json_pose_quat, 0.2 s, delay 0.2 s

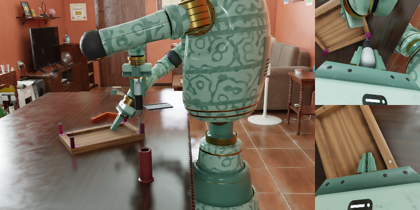R 462 63 26, 45 38 -81, 63 -77 -1, 4. L 319 98 196, 1 -2 -100, -96 -30 0, 32. Base. Camera -227 1250 483, 36 -90 -26, -93 -37 -3
{"right": {"position": [0.462, 0.063, 0.026], "rotation": [0.107, -0.896, -0.319, -0.289], "gripper": 0.004}, "left": {"position": [0.319, 0.098, 0.196], "rotation": [0.005, 0.805, -0.593, 0.008], "gripper": 0.032}, "base": [0.000, 0.000, 0.000]}

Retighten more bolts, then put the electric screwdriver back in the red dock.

{"right": {"position": [0.462, 0.063, 0.023], "rotation": [0.106, -0.897, -0.319, -0.286], "gripper": 0.007}, "left": {"position": [0.319, 0.099, 0.191], "rotation": [0.008, 0.806, -0.592, 0.009], "gripper": 0.023}}
